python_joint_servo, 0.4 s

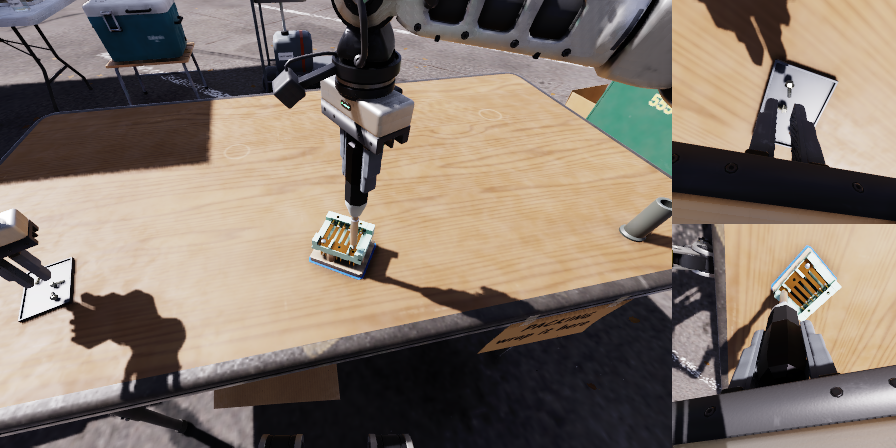R joints 99 19 -88 92 -81 94 -50, 433 -32 242, 0 -1 -100, 83 55 -1, 33. L joints 78 82 -98 82 -88 71 -146, 379 527 60, -2 -2 -100, -56 83 -1, 15. Torso joints 389. Base. Head 0 49. Camera 118 0 499, 66 0 -75, 0 -100 0
right.servo_j([1.723, 0.334, -1.543, 1.612, -1.422, 1.649, -0.872])
right.gripper.move(0.033)
left.servo_j([1.360, 1.427, -1.710, 1.436, -1.528, 1.239, -2.542])
left.gripper.move(0.015)
torso.move(0.389)
base.move(0.000, 0.000, 0.000)
head.move(-0.003, 0.855)

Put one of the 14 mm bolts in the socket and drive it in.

right.servo_j([1.725, 0.333, -1.541, 1.612, -1.420, 1.651, -0.871])
right.gripper.move(0.000)
left.servo_j([1.336, 1.424, -1.720, 1.423, -1.544, 1.197, -2.551])
